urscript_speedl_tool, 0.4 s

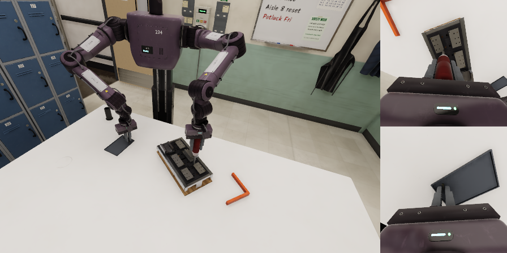R -315 734 784, -1 100 0, -79 0 -62, 8. L 76 562 573, 0 100 -1, -99 0 -16, 33. Base. Camera 753, 5 61 79, 100 -9 0

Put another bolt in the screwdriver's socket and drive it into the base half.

speedl(in_tool([0.000, -0.001, 0.010, 0.00, 0.00, 0.00]), a=5) # right
rq_move(255) # right
speedl(in_tool([-0.005, 0.000, 0.003, 0.00, 0.00, 0.00]), a=5) # left
rq_move(201) # left
set_base([0.000, 0.000, 0.000])
